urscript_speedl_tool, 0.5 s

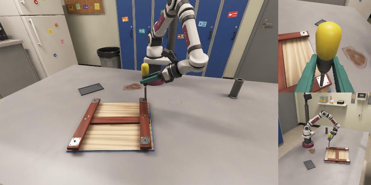R 20 269 554, -77 48 42, 45 -7 89, 29. Camera 434, -1 52 85, 100 2 0

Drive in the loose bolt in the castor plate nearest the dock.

speedl(in_tool([0.000, 0.009, 0.000, 0.03, 0.00, 0.06]), a=5)
rq_move(255)
